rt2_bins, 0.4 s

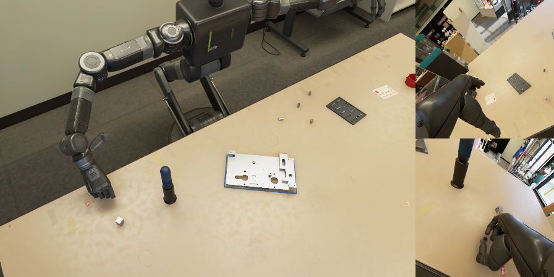R 402 -689 7, 0 13 -99, 100 0 0, 12, tips 18 28 107, 18 66 108, 6 44 74, -10 40 66, -21 39 60. L 414 467 369, 0 0 -100, -100 0 0, 96, tips 15 12 123, 21 -106 124, 4 -106 125, -13 -107 122, -28 -104 102. Base. Camera 1122 -729 1057, -54 35 -77, 54 84 0

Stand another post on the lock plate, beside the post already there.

0 129 128 124 128 128 128 224 128 128 128 128 128 128 128 128 128 128 128 128 128 128 128 128 128 128 128 128 128 0 128 128 128 128 128 128 128 128 128 128 128 128 128 128 128 128 128 128
